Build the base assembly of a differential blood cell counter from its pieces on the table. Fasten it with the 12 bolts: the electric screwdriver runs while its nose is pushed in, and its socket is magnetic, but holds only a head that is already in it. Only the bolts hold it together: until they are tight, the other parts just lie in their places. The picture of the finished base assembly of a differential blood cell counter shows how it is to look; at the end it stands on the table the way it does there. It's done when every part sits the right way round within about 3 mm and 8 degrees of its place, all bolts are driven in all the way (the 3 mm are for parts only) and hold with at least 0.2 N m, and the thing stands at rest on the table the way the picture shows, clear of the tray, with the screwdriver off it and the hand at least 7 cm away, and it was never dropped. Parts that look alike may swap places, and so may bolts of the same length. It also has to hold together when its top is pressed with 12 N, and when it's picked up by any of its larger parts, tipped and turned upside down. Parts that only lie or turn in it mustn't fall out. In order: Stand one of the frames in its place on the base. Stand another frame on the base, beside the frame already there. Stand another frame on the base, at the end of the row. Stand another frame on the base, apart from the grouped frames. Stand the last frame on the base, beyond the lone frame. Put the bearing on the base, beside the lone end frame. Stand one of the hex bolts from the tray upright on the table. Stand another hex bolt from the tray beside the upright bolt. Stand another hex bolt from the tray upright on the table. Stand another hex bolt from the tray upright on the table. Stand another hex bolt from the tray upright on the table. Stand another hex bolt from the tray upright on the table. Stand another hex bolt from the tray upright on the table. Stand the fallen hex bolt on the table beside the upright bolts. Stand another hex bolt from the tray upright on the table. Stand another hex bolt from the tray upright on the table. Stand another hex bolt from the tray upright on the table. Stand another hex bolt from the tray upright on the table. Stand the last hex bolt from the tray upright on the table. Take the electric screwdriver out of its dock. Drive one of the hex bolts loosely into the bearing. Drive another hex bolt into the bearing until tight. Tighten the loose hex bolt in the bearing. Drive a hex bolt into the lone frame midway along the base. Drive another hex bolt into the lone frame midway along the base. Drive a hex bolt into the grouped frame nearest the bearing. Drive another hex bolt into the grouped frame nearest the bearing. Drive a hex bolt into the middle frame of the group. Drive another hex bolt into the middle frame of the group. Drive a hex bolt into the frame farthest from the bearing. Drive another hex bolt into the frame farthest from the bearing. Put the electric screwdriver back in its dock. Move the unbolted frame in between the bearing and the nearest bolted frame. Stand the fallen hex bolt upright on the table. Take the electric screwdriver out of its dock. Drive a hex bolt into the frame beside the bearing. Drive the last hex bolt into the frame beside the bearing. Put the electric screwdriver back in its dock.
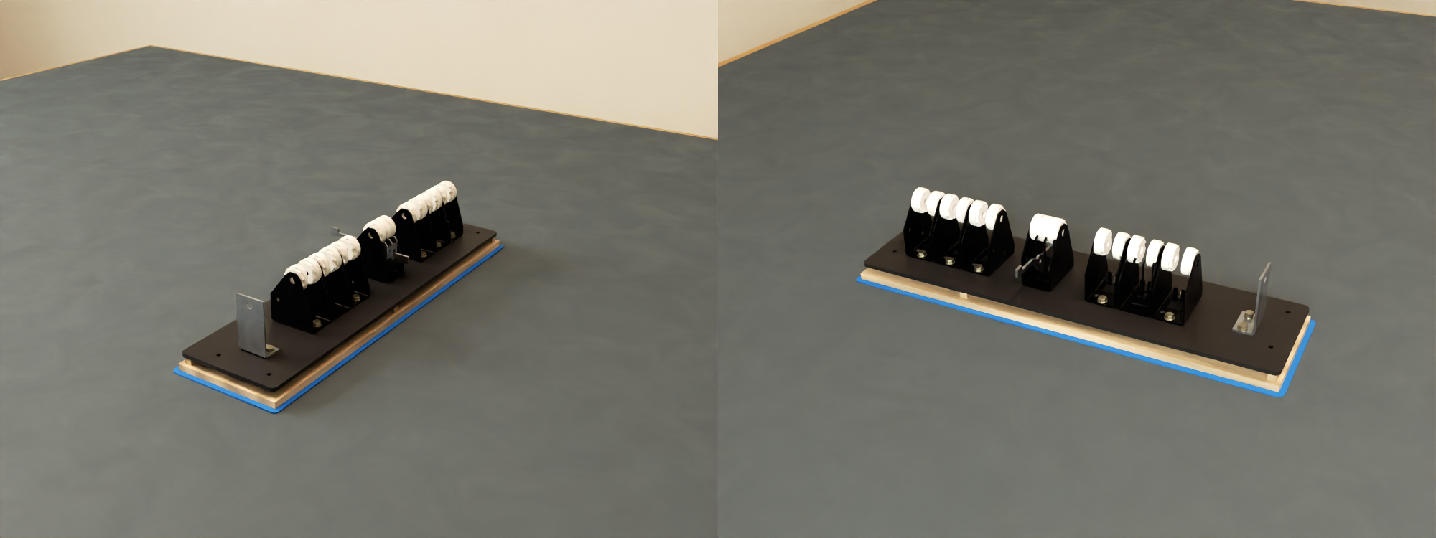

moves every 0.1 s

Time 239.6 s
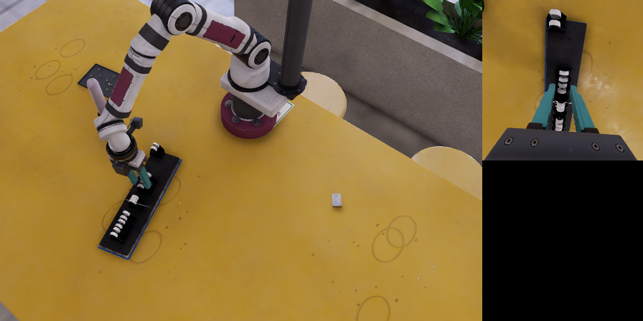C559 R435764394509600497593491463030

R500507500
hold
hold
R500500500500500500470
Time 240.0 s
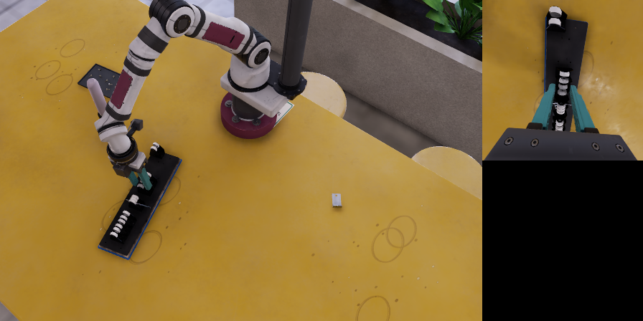C559 R435765394509600497593491464030

hold
hold
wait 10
R500499500500500501500
R501499500501500503500
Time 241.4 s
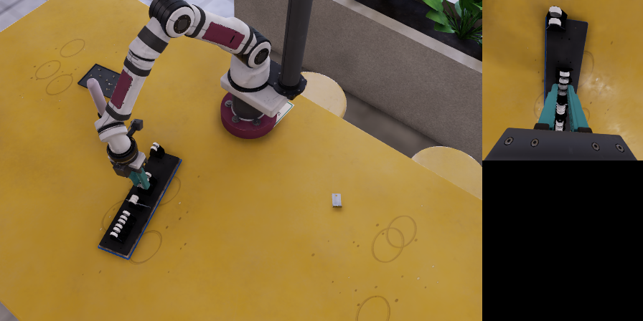C559 R435765394508600497593491464018

R501498500502500505500
R500500500502500506500
R500502500502500505500
R501503501
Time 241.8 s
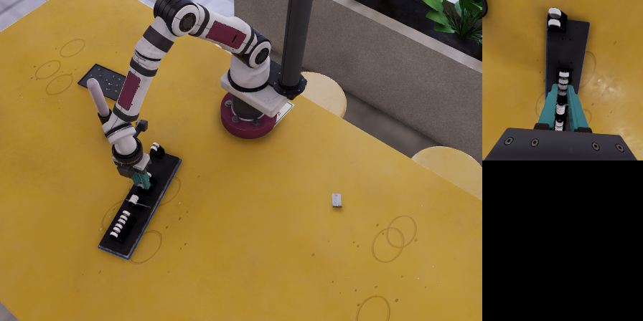C559 R436765394501600499593499463018

R501503501
hold
R500502500
R501501500
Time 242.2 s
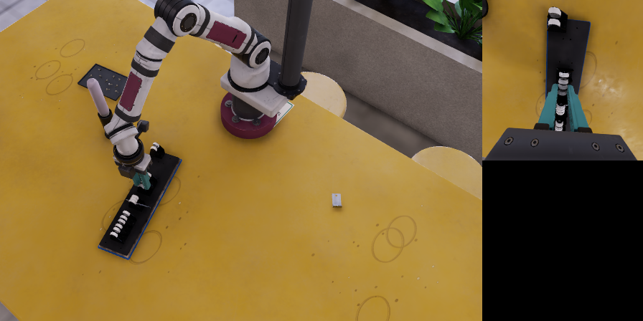C559 R436766394500600499593500463018

hold
hold
R501501501
R501501502
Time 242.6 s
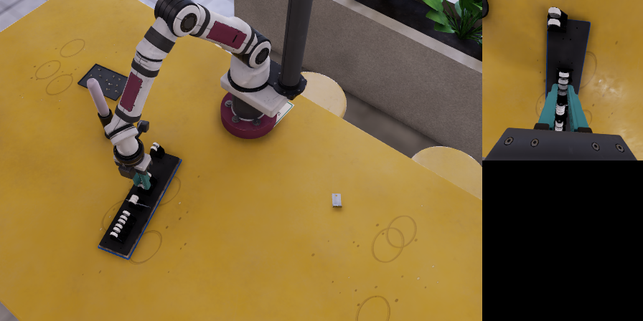C559 R436766394500600500593500463018

hold
R500501502
hold
R499501502
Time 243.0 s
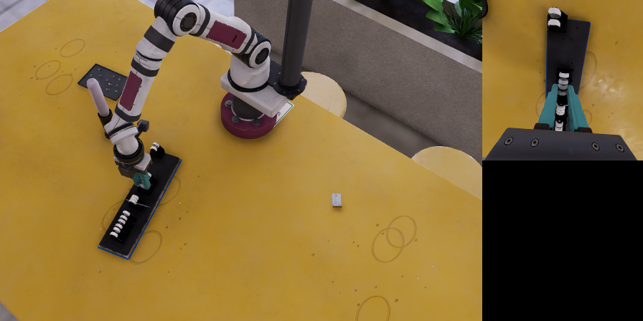C559 R436766394500600499593499463018

R498501501
hold
R499501500
R500500500
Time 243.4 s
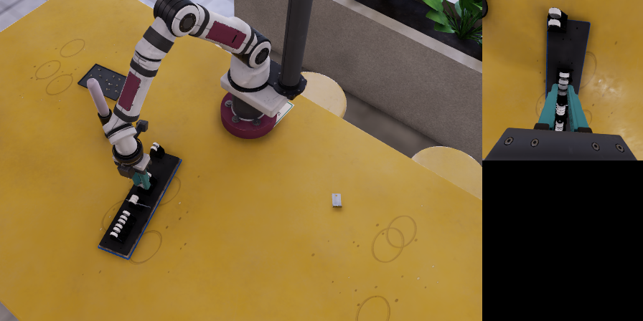C559 R435766394501600499593499463018

R501500499
R501500500
hold
R501500501
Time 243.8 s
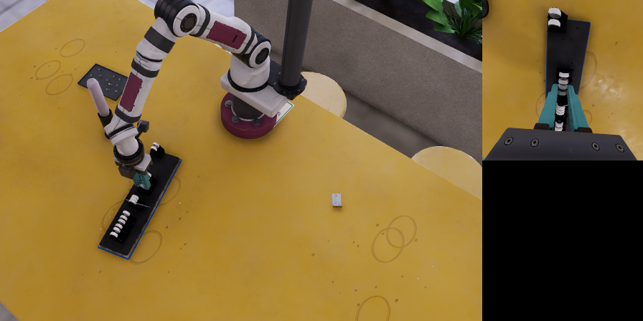C559 R436766394500600500593500463018

R500500502
hold
R499500502
R499500501
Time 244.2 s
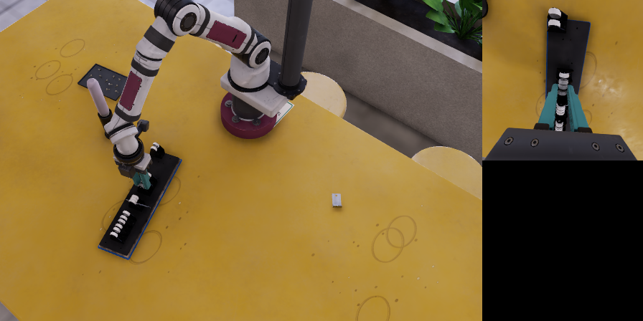C559 R436766394500600499593499463018

R499500500
hold
hold
hold
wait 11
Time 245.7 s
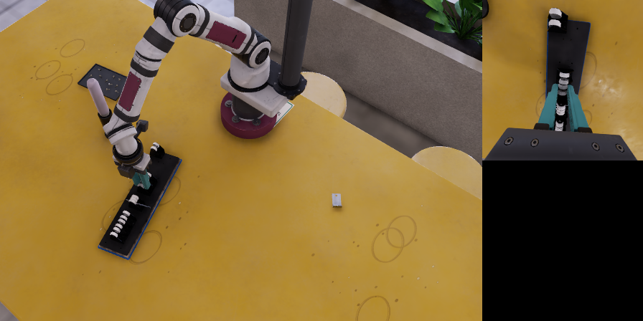C559 R435766394501600500593499463018

R500501500500500500515
R500501500500500500512
hold
hold
hold
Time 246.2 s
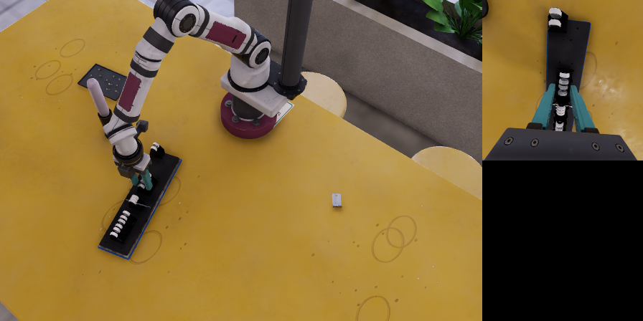C559 R435766394501600500593499463030

R500493500
R500482501
R500479500
R500484500
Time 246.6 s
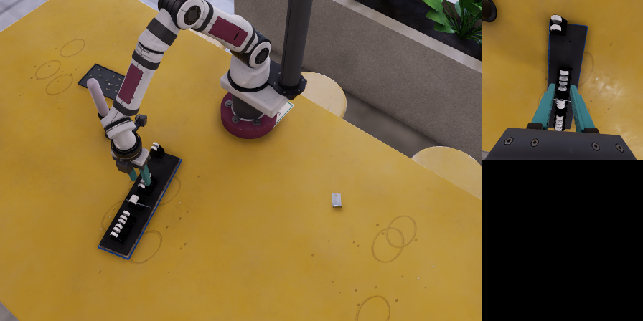C559 R436760394501600499593499463030

R500491500
R500496500
hold
hold
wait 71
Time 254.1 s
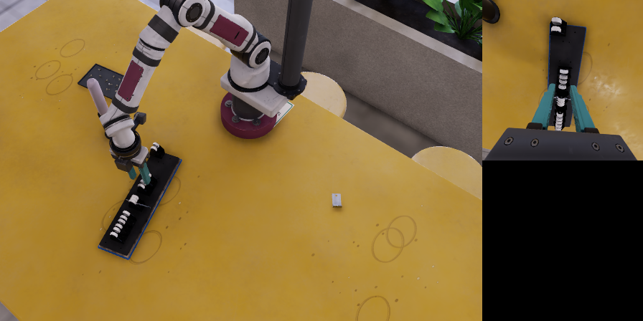C559 R436758394501600500593499463030

R502497499
R508491497500502498500
R519488494500504495500
R534491489499506491500
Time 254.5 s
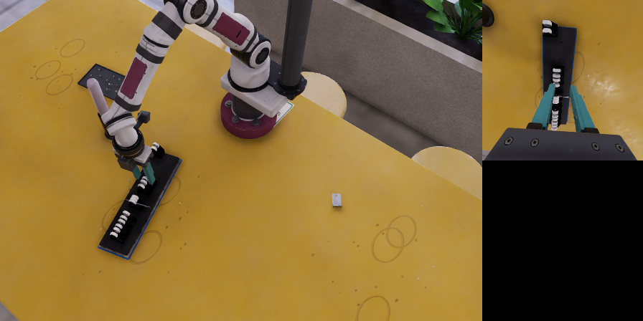C559 R441754393505600499592495460030

R547496486499507488500
R553501485500508486500
R556505485501509485484
R558507486502510485500
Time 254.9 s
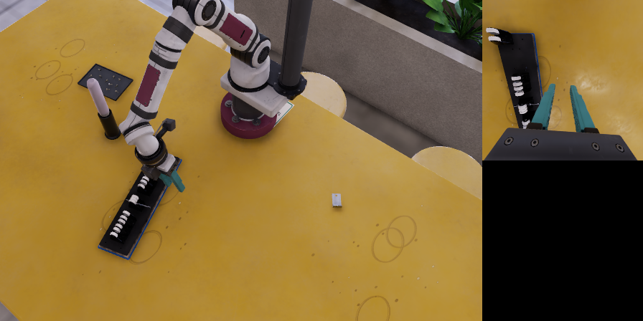C559 R462755387522597498584480449027

R558506488503510485500
R557504489503510485500
R557504491503511485500
R560504492504511485500
